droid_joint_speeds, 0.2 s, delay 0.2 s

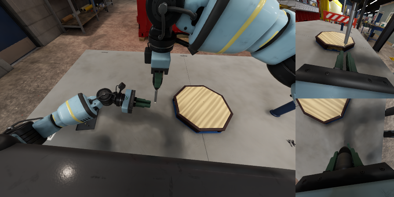R joints 127 14 -81 94 -81 100 -8, 463 -7 273, 0 0 -100, -100 0 0, 36. L joints 65 41 -58 102 -53 41 -79, 460 27 109, 1 -98 -17, -100 -1 -2, 10. Torso joints 394. Base. Head 5 54. Camera 192 7 528, 58 5 -81, 9 -100 0

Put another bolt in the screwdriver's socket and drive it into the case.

[0.03, 0.45, -0.04, 0.14, 0.04, 0.02, -0.31, 1.00, 0.24, 0.52, -0.06, 0.35, -0.47, 0.30, -0.17, 0.91, 0.004, 0.000, 0.000, 0.00, 0.00, 0.00]
